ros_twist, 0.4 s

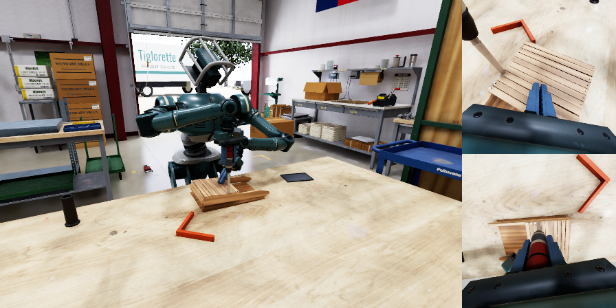R 466 -78 199, 0 -1 -100, 8 -100 1, 30. L 376 -68 74, 30 -66 -68, -95 -25 -18, 3. Base. Camera 1267 -503 512, -84 46 -30, 48 88 1

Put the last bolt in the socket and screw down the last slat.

right_twist: {linear: {x: 0.000, y: 0.000, z: 0.050}, angular: {x: 0.00, y: 0.00, z: 0.00}}
right_gripper: {position: 0.000}
left_twist: {linear: {x: 0.001, y: 0.000, z: 0.000}, angular: {x: 0.00, y: 0.00, z: 0.00}}
left_gripper: {position: 0.007}
cmd_vel: {linear: {x: 0.000, y: 0.000}, angular: {z: 0.000}}
